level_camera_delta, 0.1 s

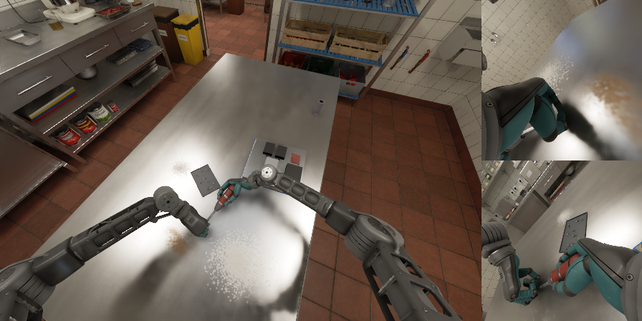R -72 668 212, -59 31 -75, -65 37 66, 27, tips 16 26 124, 24 67 125, 7 68 126, -11 43 56. L -162 718 111, 11 99 9, -75 2 66, 0, tips 17 -39 106, 19 -52 108, 7 -44 66, -10 -42 58. Base. Head 1 58. Camera 1477, 0 85 52, 100 0 0

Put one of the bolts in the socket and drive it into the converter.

R495502496500500500485t505530489i497484495m499485495r500500500 L500500500t500497498i500503498m500500500r500500500 B500500500 E500500
